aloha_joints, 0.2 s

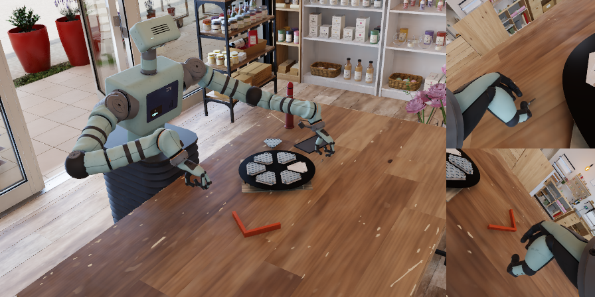R joints 46 74 -30 124 81 -85 72, 504 -259 148, 0 0 -100, 98 18 0, 18, tips 14 18 91, 14 60 92, 5 36 62. L joints 53 45 -21 56 79 -64 26, 678 348 20, -3 -26 -96, -100 -3 3, 6, tips 15 -26 90, 15 -53 91, 6 -37 62. Torso joints 190. Base. Camera 1389 -1215 1007, -55 68 -48, 80 59 -7
[0.924, 0.777, -0.370, 0.974, 1.378, -1.124, 0.451, 0.07, 0.015, -0.026, 0.090, 0.015, -0.053, 0.091, 0.006, -0.037, 0.062, 0.804, 1.295, -0.531, 2.157, 1.414, -1.492, 1.249, 0.22, 0.014, 0.018, 0.091, 0.014, 0.060, 0.092, 0.005, 0.036, 0.062, 0.190, 0.000, 0.000, 0.000]

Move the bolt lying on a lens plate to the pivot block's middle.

[0.924, 0.788, -0.368, 0.993, 1.383, -1.140, 0.469, 0.07, 0.015, -0.026, 0.090, 0.015, -0.053, 0.091, 0.006, -0.036, 0.061, 0.804, 1.295, -0.531, 2.157, 1.414, -1.492, 1.249, 0.23, 0.013, 0.018, 0.091, 0.014, 0.060, 0.092, 0.005, 0.036, 0.063, 0.190, 0.000, 0.000, 0.000]
